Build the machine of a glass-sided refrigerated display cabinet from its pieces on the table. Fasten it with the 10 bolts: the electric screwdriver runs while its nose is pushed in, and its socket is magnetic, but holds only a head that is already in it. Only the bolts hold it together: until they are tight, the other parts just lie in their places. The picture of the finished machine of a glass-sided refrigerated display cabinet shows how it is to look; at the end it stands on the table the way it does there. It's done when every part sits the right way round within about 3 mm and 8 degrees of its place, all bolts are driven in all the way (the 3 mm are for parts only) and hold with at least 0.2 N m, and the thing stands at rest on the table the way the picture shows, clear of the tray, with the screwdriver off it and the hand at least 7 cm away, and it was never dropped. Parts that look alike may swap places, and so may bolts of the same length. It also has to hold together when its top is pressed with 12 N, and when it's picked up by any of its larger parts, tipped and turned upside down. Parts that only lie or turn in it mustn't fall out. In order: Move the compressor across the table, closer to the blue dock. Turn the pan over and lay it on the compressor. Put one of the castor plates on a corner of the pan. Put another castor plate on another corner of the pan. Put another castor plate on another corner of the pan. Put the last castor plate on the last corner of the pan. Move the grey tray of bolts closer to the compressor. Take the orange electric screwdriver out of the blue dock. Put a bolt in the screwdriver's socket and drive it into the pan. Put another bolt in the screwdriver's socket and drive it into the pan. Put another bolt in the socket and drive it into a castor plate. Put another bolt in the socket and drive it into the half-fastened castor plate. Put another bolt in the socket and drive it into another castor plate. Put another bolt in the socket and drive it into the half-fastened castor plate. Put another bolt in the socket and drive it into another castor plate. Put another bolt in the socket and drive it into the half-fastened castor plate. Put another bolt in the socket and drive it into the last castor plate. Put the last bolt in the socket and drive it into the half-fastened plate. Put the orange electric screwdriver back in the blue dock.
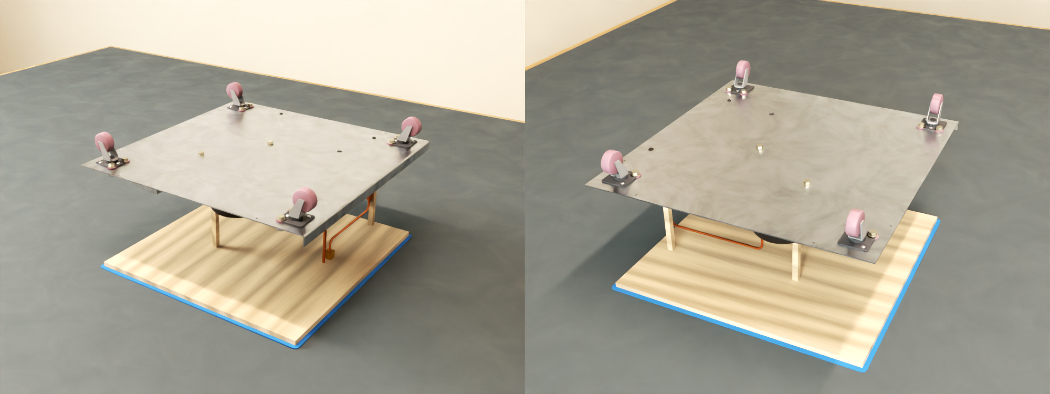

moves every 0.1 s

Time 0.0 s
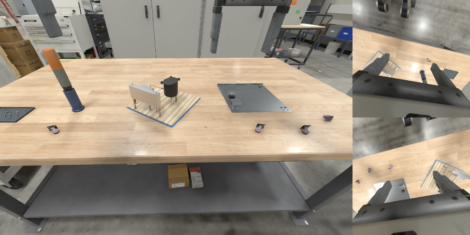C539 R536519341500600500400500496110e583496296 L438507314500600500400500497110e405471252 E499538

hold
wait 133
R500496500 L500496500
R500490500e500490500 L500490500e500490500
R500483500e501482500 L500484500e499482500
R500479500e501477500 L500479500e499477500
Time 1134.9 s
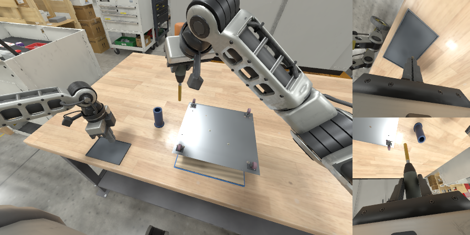C546 R501547354480574565404500472034e565547290 L437613334509600497491504600001e383542286 E516546

R495499496 L508495501500517494500
R495498496 L509495500500517494500
R495498495 L508496499500518494500
R495498496 L508496500501517494500
R495498496 L509496500502517494500
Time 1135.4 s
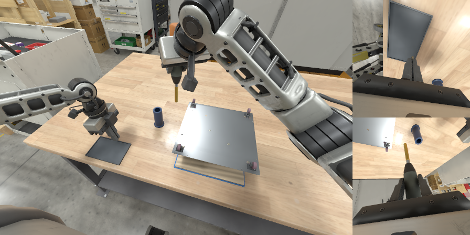C546 R498547351480574565404499471034e564547290 L442610335519598493525503597001e384543287 E516546

R495498495 L509496500502517493500
R495498496 L508496500502517493500
R495498496 L508496500502517493500
R496498496 L508496500502517493500
R496498495 L508496500503517493500
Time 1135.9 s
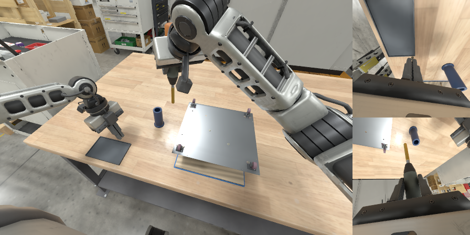C546 R496547349480574565404499471034e562546291 L446608335528595488555494583001e384544287 E516546

R495498495 L508495500504516493500
R495498496 L509495500504516492500
R496498496 L509496500504516492500
R496498496 L508496500504516492500
R496498496 L508495500504516492500
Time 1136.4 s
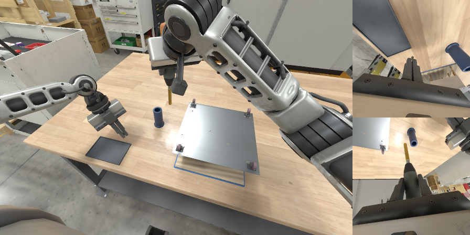C546 R493546347480574565404499471034e560546291 L451606335538591485576479562001e385545288 E516546

R496498497 L508495500505516492500
R497499497 L508496501506515492500
R497499497 L509496500506515491500
R496499496 L509495500506515491500
R496498496 L509495500506515491500
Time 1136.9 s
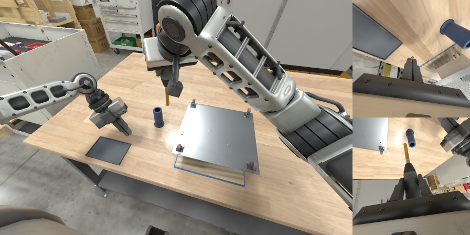C546 R492546346480574565404499471034e559546291 L455603335546587482585462537001e386546289 E516546

R496498496 L508495500507515491500
R496498496 L508495500507514491500
R496498497 L508495500507514491500
R496498497 L508495500508514491500
R497498496 L508495501508514490500
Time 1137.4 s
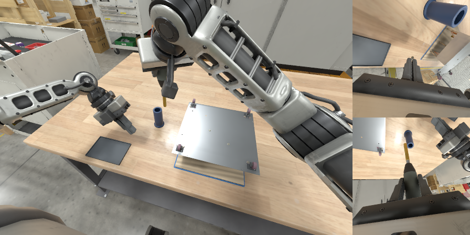C546 R489545344480574565404499471034e557546291 L460601335555581479583445507001e387548289 E516546

R496498496500500500500 L508495501508513490500
R496498496 L508496500509513490500
R497499497e500496501 L508495500509512490500
R498499498 L508495500509512490500
R499499498e503493502 L508495500510512490500
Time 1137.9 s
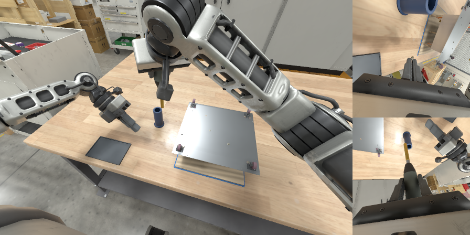C546 R487545342480574565404499472034e556545292 L464598335564573477569432477001e388551289 E516546

R498499498e504491502 L509495500510512490500e502502501
R498499498 L509495501511511490500
R498500498 L508495501511511490500
R498500498 L507495500511511489500
R498499498 L508495500511510489500
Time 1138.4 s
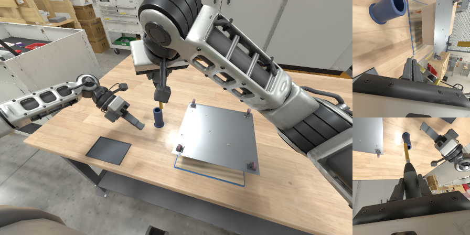C546 R486546341480574565404499472034e557543292 L469596336572564475547428450001e389553289 E516546

R498499497 L508495501511510490500
R498499497 L508495501512509490500
R498499498 L508494501512509489500
R497499498 L508495500512509489500
R498500498 L508495500513508489500
